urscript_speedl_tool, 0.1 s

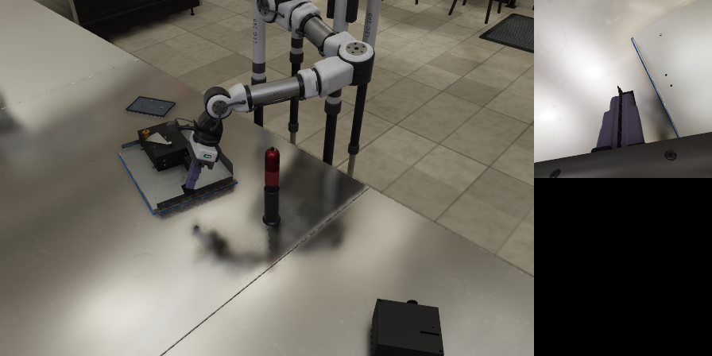R -198 759 886, -36 89 -27, -31 16 94, 1. Base. Camera 856, 0 64 77, 100 0 0

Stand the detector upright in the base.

speedl(in_tool([-0.009, 0.111, 0.036, -0.30, 0.52, -0.82]), a=5)
rq_move(255)
set_base([0.000, 0.000, 0.00])
